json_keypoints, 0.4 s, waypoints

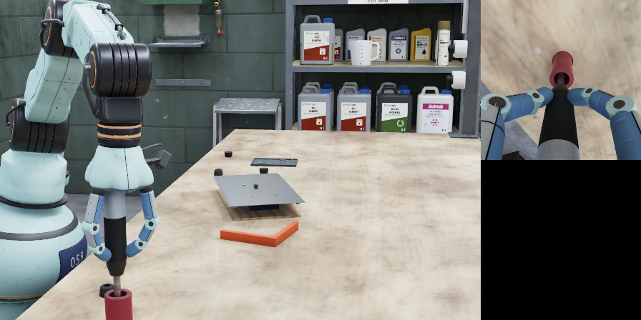R 343 -522 921, -5 -2 -100, 57 -82 -1, 23, tips 0 -18 145, 14 9 145, -22 11 146. Base. Camera 685 -1395 1244, -18 96 -21, 98 18 -1
{"arm": {"points": [348.3, -519.7, 1040.3, 330.3, -504.7, 920.7, 355.0, -540.2, 920.3], "thumb": [0.0, -18.2, 145.1], "index": [13.7, 8.7, 145.0], "middle": [-21.8, 11.0, 146.3]}, "base": [0.0, 0.0, 0.000]}

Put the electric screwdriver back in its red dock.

{"arm": {"points": [346.7, -518.9, 1007.1, 334.7, -510.4, 887.1, 351.2, -533.9, 887.2], "thumb": [-1.0, 5.7, 131.2], "index": [-18.4, -5.4, 120.0], "middle": [15.2, -9.1, 117.3]}, "base": [0.0, -0.4, 0.000]}
